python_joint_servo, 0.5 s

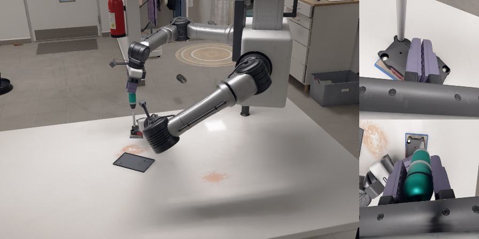R joints 90 24 -94 96 77 -77 -127, 568 -46 227, 25 9 -96, 36 -93 0, 32. L joints 62 30 -103 101 -26 -24 -85, 519 -29 68, 56 -76 -34, -81 -59 0, 1. Torso joints 318. Base. Camera 62 1579 948, 16 -87 -46, -99 -17 -2
right.servo_j([1.573, 0.426, -1.636, 1.681, 1.348, -1.344, -2.222])
right.gripper.move(0.032)
left.servo_j([1.087, 0.516, -1.795, 1.756, -0.460, -0.419, -1.487])
left.gripper.move(0.001)
torso.move(0.318)
base.move(0.000, 0.000, 0.000)

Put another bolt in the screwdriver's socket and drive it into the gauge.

right.servo_j([1.571, 0.434, -1.633, 1.685, 1.352, -1.342, -2.225])
right.gripper.move(0.000)
left.servo_j([1.087, 0.515, -1.801, 1.753, -0.455, -0.420, -1.489])
left.gripper.move(0.006)
